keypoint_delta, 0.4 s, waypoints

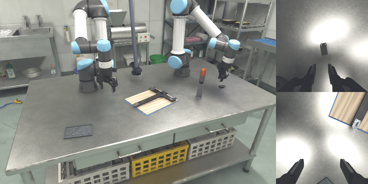R -191 559 1072, 0 100 0, 87 0 -50, 85. L 634 606 1352, -3 98 22, 2 22 -98, 32. Camera 700, 0 48 88, 100 0 0

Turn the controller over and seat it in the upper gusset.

R500500500500500500500500500 L532526501506500500489500498
